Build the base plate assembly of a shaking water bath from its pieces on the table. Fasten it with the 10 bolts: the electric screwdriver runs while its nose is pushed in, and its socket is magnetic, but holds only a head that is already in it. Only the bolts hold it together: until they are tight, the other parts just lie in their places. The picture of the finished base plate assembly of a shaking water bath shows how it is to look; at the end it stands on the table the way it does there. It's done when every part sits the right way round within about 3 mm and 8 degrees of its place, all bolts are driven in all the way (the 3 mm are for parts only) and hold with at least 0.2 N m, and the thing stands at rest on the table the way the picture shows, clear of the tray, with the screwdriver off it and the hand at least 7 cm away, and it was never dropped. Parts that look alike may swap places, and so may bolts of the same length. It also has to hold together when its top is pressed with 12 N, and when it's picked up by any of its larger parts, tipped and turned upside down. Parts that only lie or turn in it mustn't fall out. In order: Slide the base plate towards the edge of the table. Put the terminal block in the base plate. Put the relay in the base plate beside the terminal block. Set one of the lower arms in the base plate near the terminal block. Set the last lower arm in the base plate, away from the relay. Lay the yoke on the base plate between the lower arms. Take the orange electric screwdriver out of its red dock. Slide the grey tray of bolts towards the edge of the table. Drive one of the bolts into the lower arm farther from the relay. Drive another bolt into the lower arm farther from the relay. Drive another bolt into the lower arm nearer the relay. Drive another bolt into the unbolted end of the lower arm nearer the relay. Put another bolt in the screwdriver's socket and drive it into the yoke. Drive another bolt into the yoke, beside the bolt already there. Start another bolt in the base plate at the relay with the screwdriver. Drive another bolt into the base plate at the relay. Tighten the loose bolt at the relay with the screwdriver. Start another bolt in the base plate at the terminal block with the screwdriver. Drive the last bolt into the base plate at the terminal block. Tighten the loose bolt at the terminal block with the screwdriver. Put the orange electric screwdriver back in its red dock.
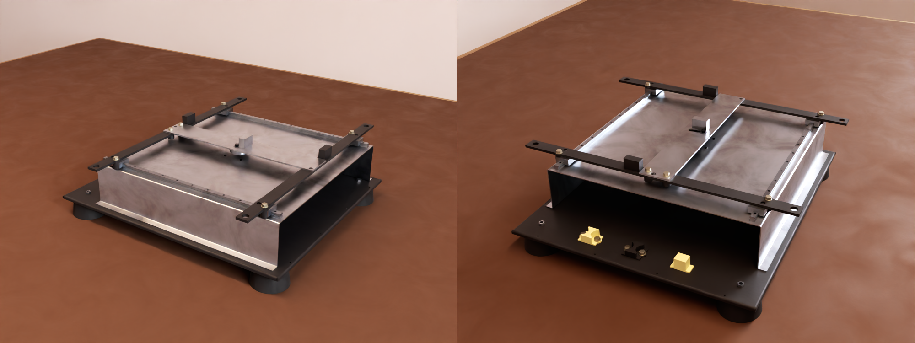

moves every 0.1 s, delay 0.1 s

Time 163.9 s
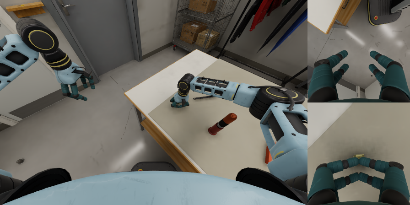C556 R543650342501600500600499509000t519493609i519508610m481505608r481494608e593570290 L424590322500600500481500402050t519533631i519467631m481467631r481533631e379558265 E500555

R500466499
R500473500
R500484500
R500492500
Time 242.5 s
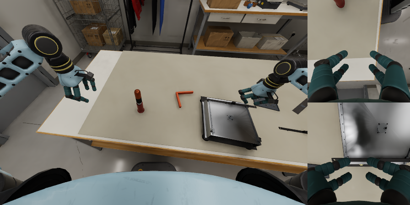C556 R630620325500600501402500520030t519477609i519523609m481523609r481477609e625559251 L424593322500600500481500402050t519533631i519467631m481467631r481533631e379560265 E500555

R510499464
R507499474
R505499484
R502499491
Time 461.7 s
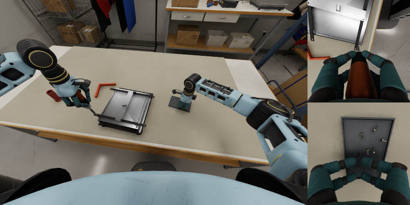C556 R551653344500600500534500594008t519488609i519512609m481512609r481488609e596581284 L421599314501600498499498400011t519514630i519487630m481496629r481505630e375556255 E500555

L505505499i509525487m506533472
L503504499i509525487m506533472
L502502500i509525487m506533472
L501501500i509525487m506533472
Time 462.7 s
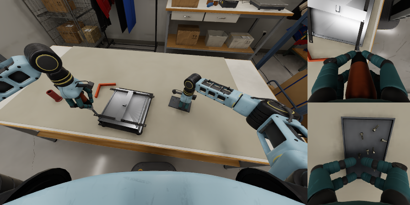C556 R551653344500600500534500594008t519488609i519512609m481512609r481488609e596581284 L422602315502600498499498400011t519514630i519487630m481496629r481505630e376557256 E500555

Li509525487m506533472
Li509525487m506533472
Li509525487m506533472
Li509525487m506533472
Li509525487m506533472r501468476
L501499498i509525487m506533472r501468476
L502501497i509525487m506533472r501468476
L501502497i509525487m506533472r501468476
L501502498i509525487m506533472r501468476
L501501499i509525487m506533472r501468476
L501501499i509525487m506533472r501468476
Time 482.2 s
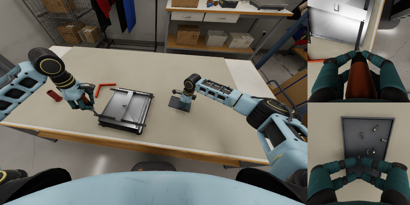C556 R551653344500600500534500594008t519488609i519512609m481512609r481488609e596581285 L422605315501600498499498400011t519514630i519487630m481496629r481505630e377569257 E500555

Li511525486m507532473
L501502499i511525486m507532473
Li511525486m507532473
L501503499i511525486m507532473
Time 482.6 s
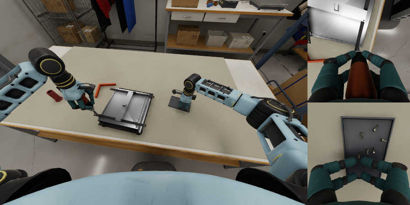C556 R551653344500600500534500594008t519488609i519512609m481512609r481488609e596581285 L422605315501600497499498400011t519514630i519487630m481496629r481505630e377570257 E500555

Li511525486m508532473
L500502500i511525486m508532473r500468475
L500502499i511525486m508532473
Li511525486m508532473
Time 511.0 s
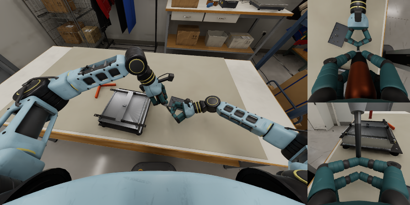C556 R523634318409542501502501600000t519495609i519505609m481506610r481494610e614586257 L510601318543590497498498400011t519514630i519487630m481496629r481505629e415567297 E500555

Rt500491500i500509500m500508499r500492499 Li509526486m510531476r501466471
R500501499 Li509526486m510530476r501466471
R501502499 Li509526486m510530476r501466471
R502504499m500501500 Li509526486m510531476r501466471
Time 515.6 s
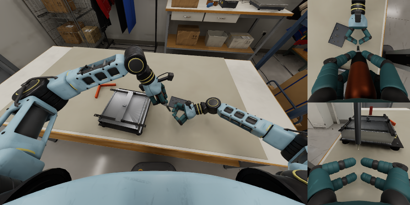C556 R526638318411546501502501600005t519489607i519510606m481509606r481490606e614587257 L509600318543590497498498400011t519514630i519487630m481495629r481505629e415567296 E500555

R515495498500499475500t500498503i500505504m500505504r500496504 L485484518501500507500i510526486m510530477r501466471
R518494499500499471500i500508507 L480486525500500510500i510526486m510530477r501466471
R520493501500498468500t500496504r500494505 L477489532500500512500i510526486m510530477r501466471
R519494503501497468500e498482519 L476493536500500514500i510526486m510530477r501466471
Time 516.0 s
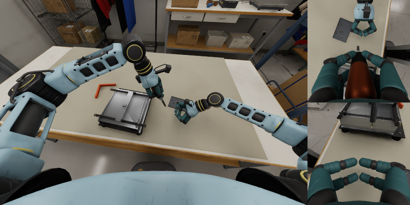C556 R532638317428569500501500600004t519489608i519510607m481510608r481490607e617579258 L504596326535594497498498400011t519514630i519487630m481495629r481505629e416563298 E500555

R515496508502490470500 L475494541501500516500i510526486m510530477r501466471
R510498514503481474500 L474495545501500517500i510526486m510530477r501466471
R503501522504469479500 L475497544501500517500i510526486m510530477r501466471
R498503529505458483500 L478500539501500515500i510526486m510530477r501466471
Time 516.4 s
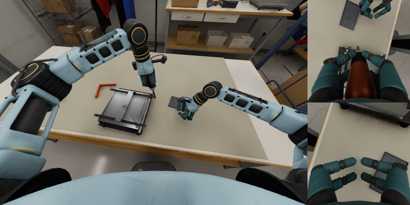C556 R539637322458591493481499598008t519488609i519512609m481512609r481488609e612575270 L494594342515599497498497400011t519514630i519487630m481495629r481505629e425556301 E500555

R493504533505451487500 L483504531501500512500i510526486m510530477r501466471
R491505534506447490500 L487507524501500509500i510526486m510530477r501466472
R489505533507446492500 L492510515501500506500i510526486m510530477r501466472
R490505533508445493500e450494535 L496511507501500504500i510526486m510530477r501466471
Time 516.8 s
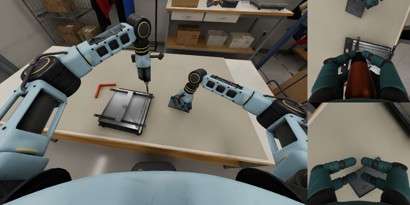C556 R538639332477595481435499576008t519488609i519512609m481512609r481488609e601577282 L489596351503600497498497400011t519514630i519487630m481495629r481505629e431553302 E500555

R490505532509445494500 L499509502i510526486m510530477r501466471
R491505534510445496500 L500506499i510526486m510530477r501466472
R491505534511445498500 L501503499501500500500i510526486m510530477r501466472
R491504535512445500500 Li510526486m510530477r501466472
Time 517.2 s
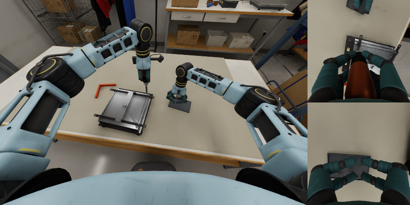C556 R536641344496598482402499521008t519488609i519512609m481512609r481488609e585575292 L489600352501600497499497400011t519514630i519487630m481495629r481505629e433555302 E500555

R491504533511446501500 Li510526486m510530477r501466471
R491505532511448502500 L500498498i510526486m510530477r501466471
R492510526509455503500 Li510526486m510530477r501466472
R494516520507463503500e481502503 Li510526486m510530477r501466472
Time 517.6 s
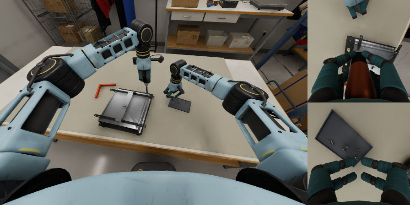C556 R533643357502600494409499459008t519488609i519512609m481512609r481488609e575574296 L489600353501600498499498400011t519514630i519487630m481495629r481505629e433555302 E500555

R496522511504475503500 Li510526486m510530477r501466472
R498525505503485502500 Li510526486m510530477r501466471
R498523500 Li510526486m510530477r501466471
R498517498 Li510526486m510530477r501466472
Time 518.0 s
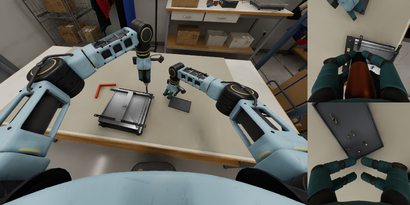C556 R533650361500600499424499435008t519488609i519512609m481512609r481488609e569575297 L489600352501600498499498400011t519514630i519487630m481495629r481505629e433555302 E500555

R498509498 Li510526486m510530477r501466472
Li510526486m510530477r501466472
Li510526486m510530477r501466472
Li510526486m510530477r501466472
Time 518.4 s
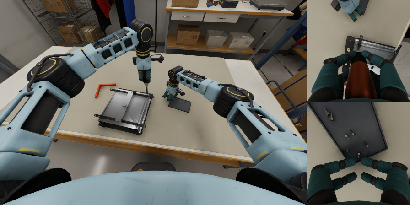C556 R532654362500600500425500434008t519488609i519512609m481512609r481488609e568577297 L489600353501600498499498400011t519514630i519487630m481495629r481505629e433555302 E500555

Li510526486m510530477r501466472
Li510526486m510530477r501466472
Li510526486m510530477r501466472
Li510526486m510530477r501466472
Li510526486m510530477r501466472
Li510526486m510530477r501466472
Li510526486m510530477r501466472
Li510526486m510530477r501466472
Li510526486m510530477r501466472
Li510526486m510530477r501466472
Li510526486m510530477r501466472
Li510526486m510530477r501466472
Li510526486m510530477r501466472
Li510526486m510530477r501466472
Li510526486m510530477r501466472
Li510526486m510530477r501466472
Li510526486m510530477r501466472
Li510526486m510530477r501466472
Li510526486m510530477r501466472
Li510526486m510530477r501466472
Li510526486m510530477r501466472
L500499498i510526486m510530477r501466472
L501500497i510526486m510530477r501466472
L503502497i510526486m510530477r501466472
L503504497i510526486m510530477r501466472
L503505498i510526486m510530477r501466472
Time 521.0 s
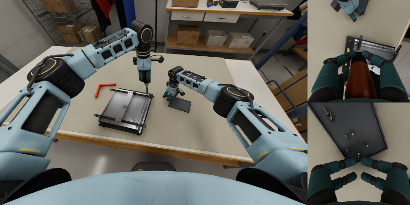C556 R532654361500600500425500434008t519488609i519512609m481512609r481488609e568577297 L490600352501600498499498400011t519514630i519487630m481495629r481505629e433555302 E500555

L501504498i510526486m510530477r501466472
L500503498i510526486m510530477r501466472
Li510526486m510530477r501466472
L499500499i510526486m510530477r501466472
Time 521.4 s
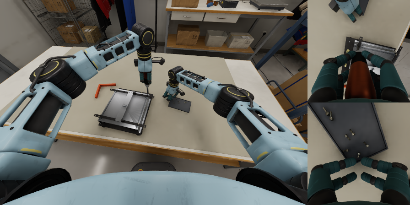C556 R532654361500600500425500434008t519488609i519512609m481512609r481488609e568577297 L491602352501600498499498400011t519514630i519487630m481495629r481505629e433556302 E500555

Li510526486m510530477r501466472
Li510526486m510530477r501466472
Li510526486m510530477r501466472
Li510526486m510530477r501466472
Li510526486m510530477r501466472
Li510526486m510530477r501466472
Li510526486m510530477r501466472
Li510526486m510530477r501466472
Li510526486m510530477r501466472
Li510526486m510530477r501466472
L500499498i510526485m510530477r501466471
L501500498i510526485m510530477r501466471
L501501497i510526486m510530477r501466472
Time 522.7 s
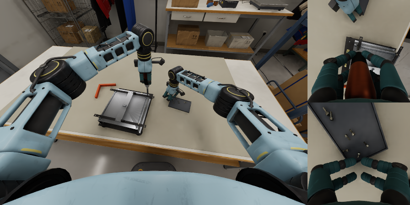C556 R532654361500600500425500434008t519488609i519512609m481512609r481488609e568577297 L491603352501600498499498400011t519514630i519487630m481495629r481505629e433556302 E500555

L500501498i510526486m510530477r501466472
L499502498i510526486m510530477r501466472
L499502498i510526485m510530477r501466471
Li510526485m510530477r501466471
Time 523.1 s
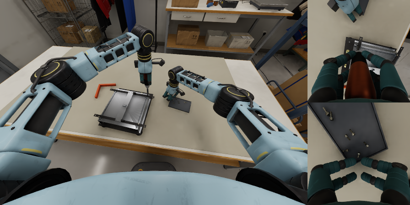C556 R532654361500600500425500434008t519488609i519512609m481512609r481488609e568577297 L491604352501600498499498400011t519514630i519487630m481495629r481505629e433557302 E500555

L500500498i510526485m510530477r501466471
L500499498i510526486m510530477r501466472
Li510526486m510530477r501466472
Li510526485m510530477r501466471
Li510526485m510530477r501466471
Li510526485m510530477r501466471
Li510526485m510530477r501466471
Li510526485m510530477r501466471
Li510526485m510530477r501466471
Li510526485m510530477r501466471
L500499498i510526485m510530477r501466471
L500501499i510526485m510530477r501466471
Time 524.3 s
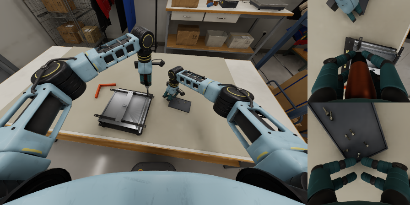C556 R532654361500600500425500434008t519488609i519512609m481512609r481488609e568577297 L491605352501600498499498400011t519514630i519487630m481495629r481505629e433557302 E500555

L500503499i510526485m510530477r501466471
L499504499i510526485m510530477r501466471
L499505499i510526486m510530477r501466472
L499504499i510526486m510530477r501466472
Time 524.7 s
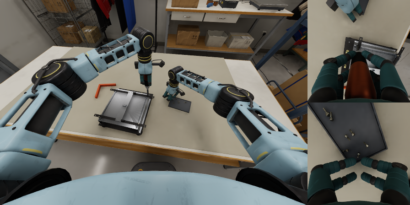C556 R532654362500600500425500434008t519488609i519512609m481512609r481488609e568577297 L491605352501600498499498400011t519514630i519487630m481495629r481505629e433558302 E500555

Li510526486m510530477r501466472
Li510526486m510530477r501466472
Li510526486m510530477r501466472
L500503498i510526486m510530477r501466472
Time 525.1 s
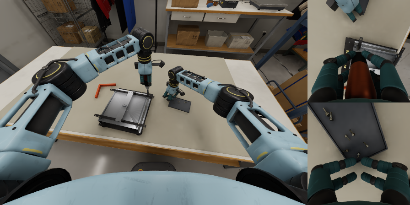C556 R532654362500600500425500434008t519488609i519512609m481512609r481488609e567577297 L491606352501600498499498400011t519514630i519487630m481495629r481505629e433558302 E500555

Li510526486m510530477r501466472
L500503499i510526486m510530477r501466472
L499502499i510526486m510530477r501466472
Li510526486m510530477r501466472
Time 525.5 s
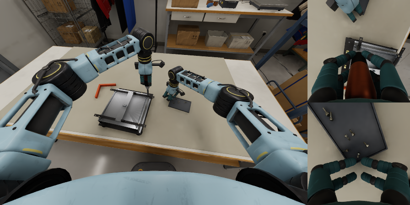C556 R532654362500600500425500434008t519488609i519512609m481512609r481488609e567577297 L491606352501600498499498400011t519514630i519487630m481495629r481505629e433558302 E500555

L499503498i510526486m510530477r501466472
Li510526486m510530477r501466472
Li510526486m510530477r501466472
Li510526486m510530477r501466472
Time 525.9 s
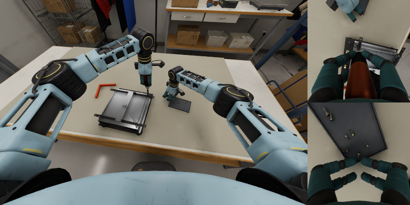C556 R532654362500600500425500434008t519488609i519512609m481512609r481488609e567577297 L491606352501600498499498400011t519514630i519487630m481495629r481505629e433558302 E500555

Li510526486m510530477r501466472
Li510526486m510530477r501466472
L499503499i510526486m510530477r501466472
Li510526486m510530477r501466472
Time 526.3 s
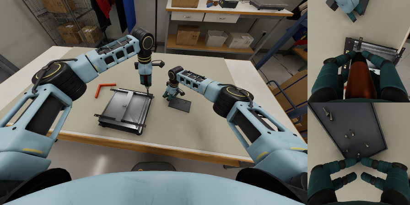C556 R532654362500600500425500434008t519488609i519512609m481512609r481488609e567577297 L491606352501600498499498400011t519514630i519487630m481495629r481505629e433558302 E500555

Li510526486m510530477r501466472
Li510526486m510530477r501466472
Li510526486m510530477r501466472
Li510526486m510530477r501466472
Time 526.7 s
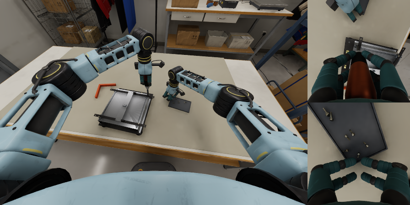C556 R532654362500600500425500434008t519488609i519512609m481512609r481488609e567577297 L491606352501600498499498400011t519514630i519487630m481495629r481505629e433558302 E500555

Li510526486m510530477r501466472
Li510526486m510530477r501466472
Li510526486m510530477r501466472
Li510526486m509530477r501466472
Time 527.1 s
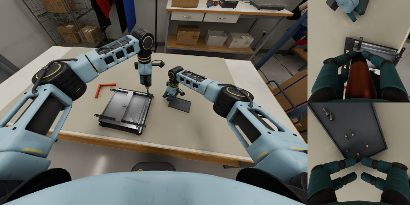C556 R532654362500600500425500434008t519488609i519512609m481512609r481488609e567577297 L491606352501600498499498400011t519514630i519487630m481495629r481505629e433558302 E500555

Li510526486m509530477r501466472
Li510526486m509530477r501466472
Li510526486m509530477r501466472
Li510526486m509530477r501466472
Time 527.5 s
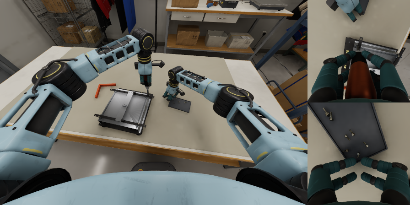C556 R532654362500600500425500434008t519488609i519512609m481512609r481488609e567577297 L491606352501600498499498400011t519514630i519487630m481495629r481505629e433558302 E500555

Li510526486m509530477r501466472
Li510526486m509530477r501466472
Li510526486m509530477r501466472
Li510526486m509530477r501466472
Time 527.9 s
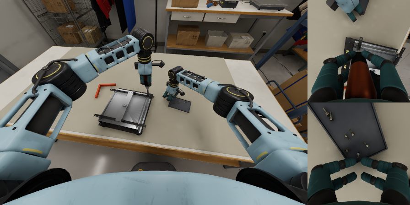C556 R532654362500600500425500434008t519488609i519512609m481512609r481488609e567577297 L491606352501600498499498400011t519514630i519487630m481495629r481505629e433558302 E500555

Li510526486m509530477r501466472
Li510526486m509530477r501466472
Li510526486m509530477r501466472
Li510526486m509530477r501466472
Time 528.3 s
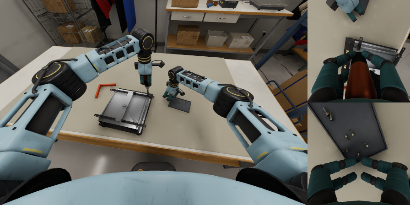C556 R532654362500600500425500434008t519488609i519512609m481512609r481488609e567577297 L491606352501600498499498400011t519514630i519487630m481495629r481505629e433558302 E500555

Li510526486m509530477r501466472e523558492
Li510526486m509530477r501466472
L497506499i510526486m509530478r501466472
Li510528484m509532475r500471481
